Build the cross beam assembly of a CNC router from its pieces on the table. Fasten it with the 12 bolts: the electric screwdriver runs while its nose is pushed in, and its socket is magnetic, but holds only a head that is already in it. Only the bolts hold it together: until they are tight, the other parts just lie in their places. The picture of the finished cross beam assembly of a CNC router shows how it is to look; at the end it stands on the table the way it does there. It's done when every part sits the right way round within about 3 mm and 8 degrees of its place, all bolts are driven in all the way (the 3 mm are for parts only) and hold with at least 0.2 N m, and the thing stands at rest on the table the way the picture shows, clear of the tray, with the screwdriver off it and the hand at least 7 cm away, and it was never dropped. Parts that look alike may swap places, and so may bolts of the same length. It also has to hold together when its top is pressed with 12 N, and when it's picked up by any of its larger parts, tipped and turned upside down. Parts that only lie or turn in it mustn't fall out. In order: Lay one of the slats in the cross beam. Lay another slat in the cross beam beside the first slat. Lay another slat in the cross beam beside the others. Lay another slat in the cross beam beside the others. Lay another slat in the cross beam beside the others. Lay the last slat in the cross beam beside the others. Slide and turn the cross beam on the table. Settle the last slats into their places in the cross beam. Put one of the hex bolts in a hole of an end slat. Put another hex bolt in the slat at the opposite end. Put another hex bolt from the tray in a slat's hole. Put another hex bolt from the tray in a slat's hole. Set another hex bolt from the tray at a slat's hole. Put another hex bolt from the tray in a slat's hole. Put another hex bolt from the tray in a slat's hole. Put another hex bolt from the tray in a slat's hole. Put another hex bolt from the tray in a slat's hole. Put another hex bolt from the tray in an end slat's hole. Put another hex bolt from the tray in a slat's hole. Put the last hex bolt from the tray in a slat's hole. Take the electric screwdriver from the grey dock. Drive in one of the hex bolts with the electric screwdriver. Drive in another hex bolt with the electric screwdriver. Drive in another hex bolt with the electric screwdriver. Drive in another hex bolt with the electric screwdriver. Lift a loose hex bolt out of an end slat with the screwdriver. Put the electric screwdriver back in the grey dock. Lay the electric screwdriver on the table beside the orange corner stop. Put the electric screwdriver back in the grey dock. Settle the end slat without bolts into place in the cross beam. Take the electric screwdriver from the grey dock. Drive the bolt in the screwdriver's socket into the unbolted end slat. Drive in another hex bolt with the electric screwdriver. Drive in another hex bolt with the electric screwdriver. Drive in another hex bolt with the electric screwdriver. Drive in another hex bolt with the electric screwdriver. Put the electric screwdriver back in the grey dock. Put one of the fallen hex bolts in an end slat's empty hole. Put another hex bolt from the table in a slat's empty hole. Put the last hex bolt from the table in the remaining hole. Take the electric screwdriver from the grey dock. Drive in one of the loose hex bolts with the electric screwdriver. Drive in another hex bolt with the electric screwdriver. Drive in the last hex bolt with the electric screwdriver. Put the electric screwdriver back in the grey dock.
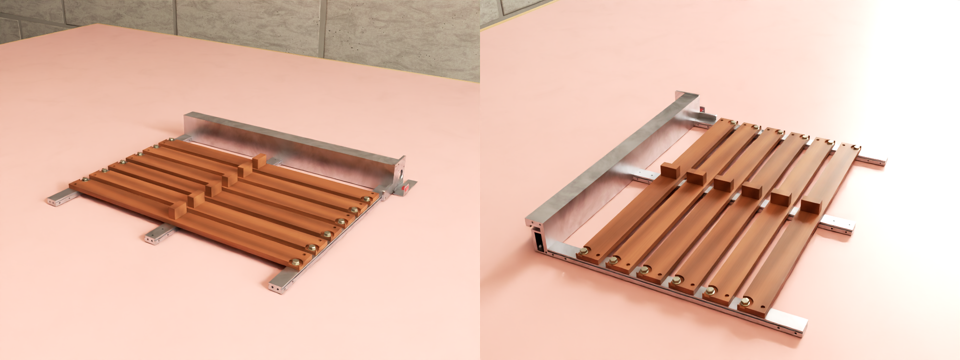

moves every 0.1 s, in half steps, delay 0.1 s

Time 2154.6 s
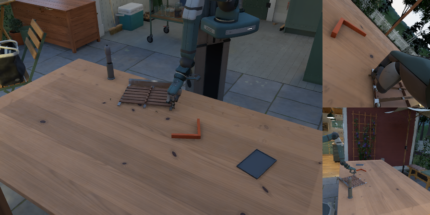C534 R514711576491599488439485422000t521544580i517547624m506544574e545577622

R507502501
R507506501500498500500
R509504500
R509502500500498500500
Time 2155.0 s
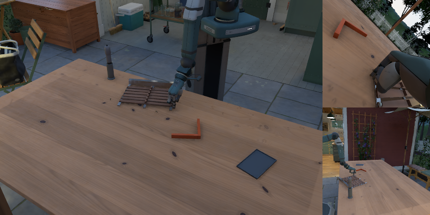C534 R515711576491599488440485422000t521544580i517547624m506544574e545577621

R511504499
R511504499i500502501
R512504501500498500500
R510504501
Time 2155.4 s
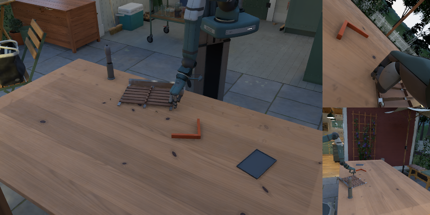C534 R517711576491599487441484421000t521544580i517548625m506544574e546577621

R510502501502498499500
R511500499
R510500497500498500500i500499500
R508500498
